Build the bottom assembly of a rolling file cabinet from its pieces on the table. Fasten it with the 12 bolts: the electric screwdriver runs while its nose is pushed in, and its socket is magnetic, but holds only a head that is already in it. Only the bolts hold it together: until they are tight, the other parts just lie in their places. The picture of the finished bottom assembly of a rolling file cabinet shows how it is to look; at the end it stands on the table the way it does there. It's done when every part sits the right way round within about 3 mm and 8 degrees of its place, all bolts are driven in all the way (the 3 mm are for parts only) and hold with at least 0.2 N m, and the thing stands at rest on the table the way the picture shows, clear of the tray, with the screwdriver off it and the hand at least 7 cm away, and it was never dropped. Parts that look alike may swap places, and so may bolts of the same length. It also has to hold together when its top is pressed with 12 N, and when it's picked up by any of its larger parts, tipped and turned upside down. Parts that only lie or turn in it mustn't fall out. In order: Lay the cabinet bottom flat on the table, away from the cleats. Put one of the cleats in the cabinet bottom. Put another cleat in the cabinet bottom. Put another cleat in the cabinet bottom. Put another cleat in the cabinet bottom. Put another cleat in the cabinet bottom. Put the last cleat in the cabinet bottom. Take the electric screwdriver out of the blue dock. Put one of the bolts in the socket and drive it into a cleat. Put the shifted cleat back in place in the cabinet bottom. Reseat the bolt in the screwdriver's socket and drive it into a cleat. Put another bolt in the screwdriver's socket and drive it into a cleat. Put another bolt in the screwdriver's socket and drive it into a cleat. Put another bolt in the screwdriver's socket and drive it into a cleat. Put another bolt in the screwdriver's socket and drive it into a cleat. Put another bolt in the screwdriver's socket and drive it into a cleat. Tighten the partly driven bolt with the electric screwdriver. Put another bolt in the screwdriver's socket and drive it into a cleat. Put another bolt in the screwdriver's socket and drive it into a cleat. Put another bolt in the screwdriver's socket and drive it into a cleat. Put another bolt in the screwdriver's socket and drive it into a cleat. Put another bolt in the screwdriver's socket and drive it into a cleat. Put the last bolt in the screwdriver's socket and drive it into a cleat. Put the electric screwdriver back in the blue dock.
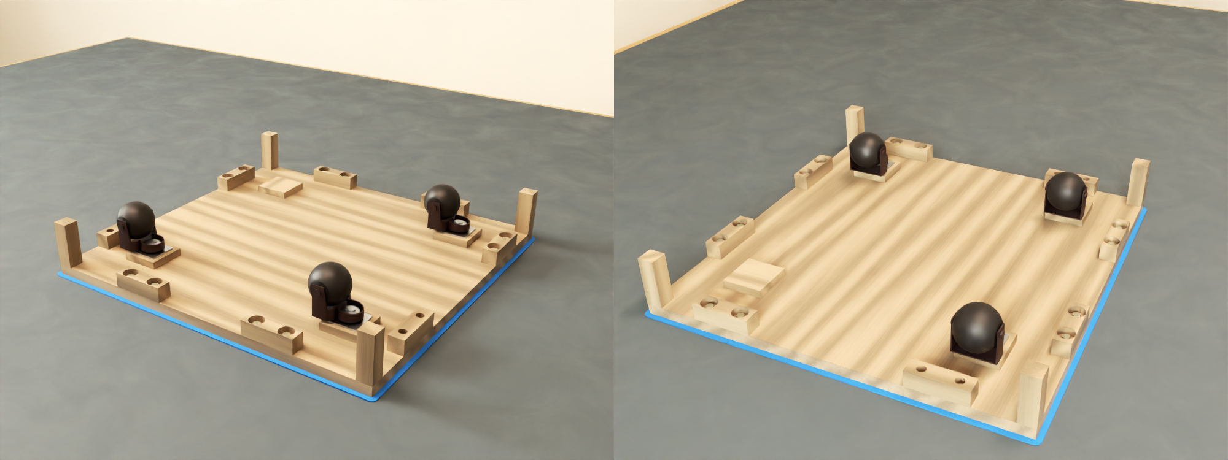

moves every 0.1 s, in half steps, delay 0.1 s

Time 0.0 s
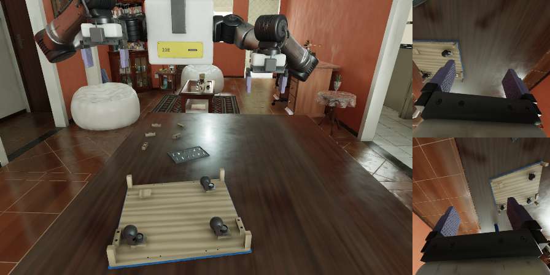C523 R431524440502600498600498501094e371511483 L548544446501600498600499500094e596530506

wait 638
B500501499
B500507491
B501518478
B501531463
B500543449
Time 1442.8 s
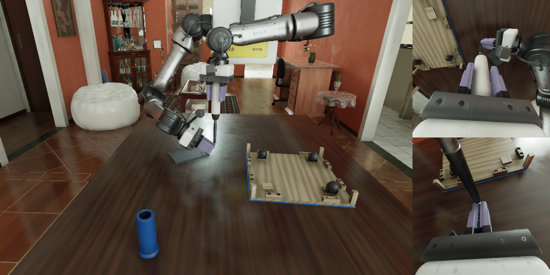C523 R509595452583552483481498402002e439572535 L513552452497600500408497540029e591492470

hold
hold
L500498500
hold
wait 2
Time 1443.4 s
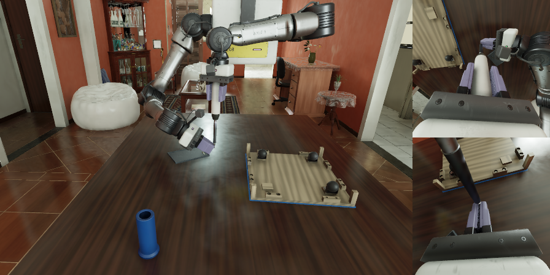C523 R509595452583552483481498402002e439572535 L513552452497600500408497540029e591492470

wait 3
L500500500
L498502499
L499504497
L499504497
R501500498500496500500
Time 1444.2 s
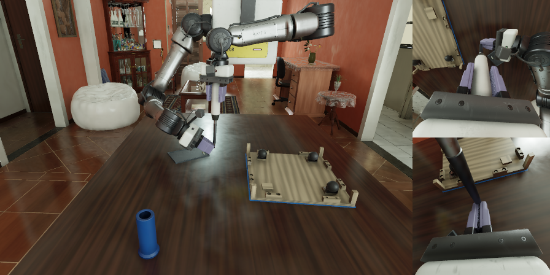C523 R509595452583552483481498402002e439572535 L513553452497600500408497540029e591493470

R501500498500492500500 L500500500
R501500498500490500500
R501500498500492500500
R500502500500500500500
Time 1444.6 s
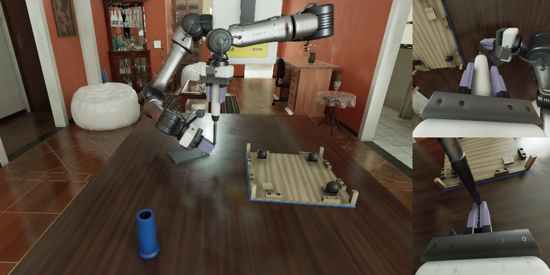C523 R509595452584552486485498401002e440571534 L513553452497600500408498540029e590493470

R500500500500508500500
R500500500500512500500
R500500500500514500500
R500500500500514500500
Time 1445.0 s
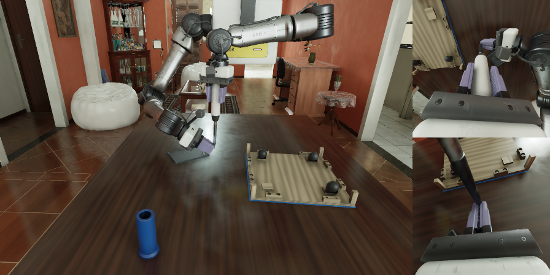C523 R509595452584552484482498402002e440571535 L513553452497600500408498540029e590493470

R500498500500510500500
R498500499500502500500
R499500497500496500500
R501500498500492500500
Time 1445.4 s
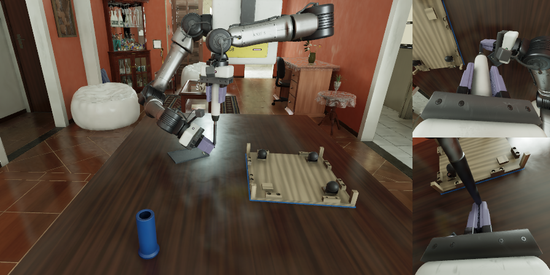C523 R509595452582552478476498403002e439572537 L513553452497600499408498540029e590493470

R503498499500490500500
hold
hold
R500500500
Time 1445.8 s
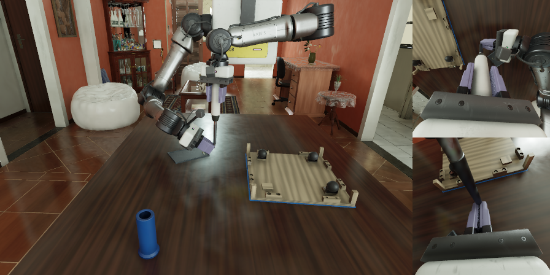C523 R509595452583553483481498402002e439571535 L513553452497600499408498540029e590493470

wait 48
R500500500500500500514
R500500500500500500508
hold
hold
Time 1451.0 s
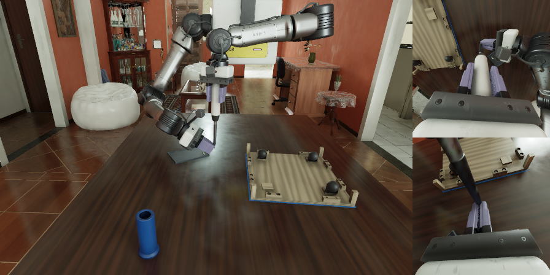C523 R509595452583552483481498402002e439571535 L513553452497600500408498540029e590493470

hold
hold
hold
hold
R494500500
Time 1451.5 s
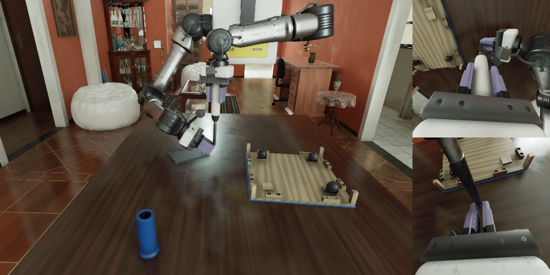C523 R509595452583552483481498402009e439571535 L513553452497600500408497540029e590493470

R475496504
R459494513501494504500
R459492532499478515500
R471492547500460525500 L504498495
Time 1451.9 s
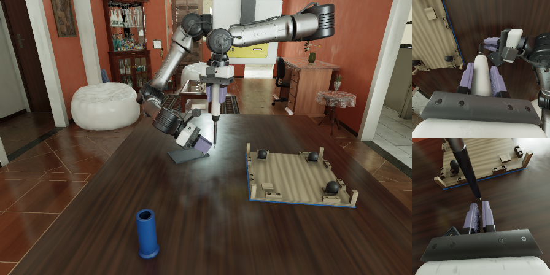C523 R505594453583553484482498402009e437570536 L513553452497600500408497540029e591493470

R479494554499450534500 L521498476500494500500
R482496557496446535500 L541498455500488500500e527496496
R485498556494444536500 L559498438500484500500
R488500553490444535500 L572496427500480500500
